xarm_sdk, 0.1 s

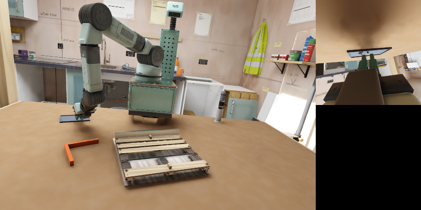R 134 -375 797, -58 -50 -64, 66 -75 0, 11. Camera 1062 -43 1160, -96 8 -27, 5 99 11
arm.set_servo_cartesian([134.0, -375.4, 797.4, -179.8, 49.9, 41.4])
arm.set_gripper_position(100)

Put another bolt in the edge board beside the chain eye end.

arm.set_servo_cartesian([119.1, -387.0, 796.4, -179.8, 49.9, 41.4])
